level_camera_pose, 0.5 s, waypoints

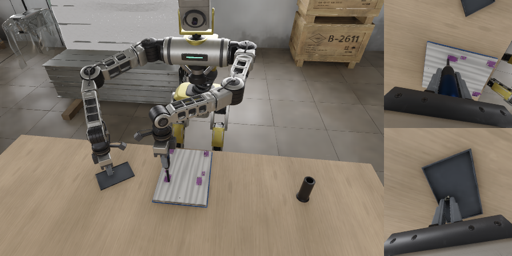R -384 815 712, 0 100 0, 41 0 -91, 11. L -119 688 648, 0 100 0, 13 0 99, 31. Base. Camera 1590, -2 63 77, 100 3 0
R404704428500600500541500409011 L470672412500600500513500599031 B500500500

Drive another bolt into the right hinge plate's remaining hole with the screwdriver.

R401702425499600500487500401010 L470674412500600500513500599000
